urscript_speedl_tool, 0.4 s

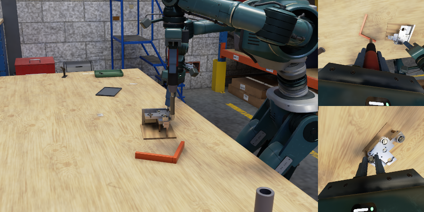R 46 403 1293, -13 99 -4, -45 -9 -89, 21. L 45 227 1075, 0 100 0, 6 0 100, 31. Base. Camera 1267, 0 31 95, 100 -1 0

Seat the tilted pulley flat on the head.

speedl(in_tool([-0.001, 0.000, -0.003, 0.04, 0.45, 0.45]), a=5) # right
rq_move(255) # right
speedl(in_tool([0.000, 0.000, 0.000, 0.00, 0.00, 0.00]), a=5) # left
rq_move(255) # left
set_base([0.000, 0.000, 0.000])
